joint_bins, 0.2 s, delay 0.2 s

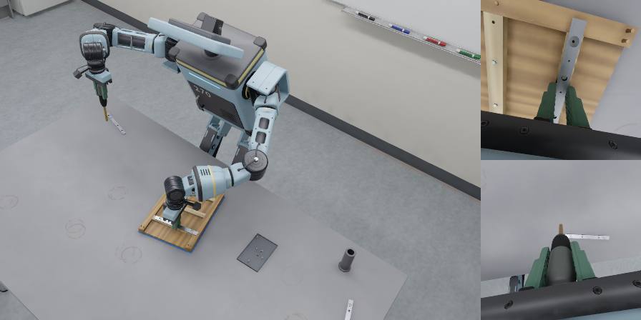R joints 120 67 -74 115 -81 106 49, 430 -345 1046, 0 0 -100, 1 -100 0, 31. L joints 93 31 -74 71 -110 86 142, 603 231 797, 1 0 -100, 97 23 1, 15. Torso joints 412. Base. Camera 1365 992 2212, -60 -39 -70, -60 80 7

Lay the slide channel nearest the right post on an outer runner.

128 128 128 128 128 128 128 0 128 126 129 125 128 128 130 0 128 128 128 128
